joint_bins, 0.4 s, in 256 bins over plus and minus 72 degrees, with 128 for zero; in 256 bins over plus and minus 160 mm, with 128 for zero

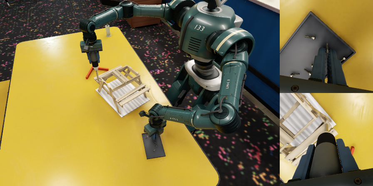R joints 91 31 -88 67 89 -93 -44, 581 -214 263, 0 -1 -100, 98 -18 0, 36. L joints 68 49 -106 102 67 -62 -13, 395 232 15, 0 0 -100, -96 -29 0, 6. Torso joints 439. Base. Camera 667 712 885, -26 -66 -70, -93 37 0

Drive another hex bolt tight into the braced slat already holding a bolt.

128 129 128 128 128 128 128 0 128 130 128 129 128 128 127 48 128 128 128 128
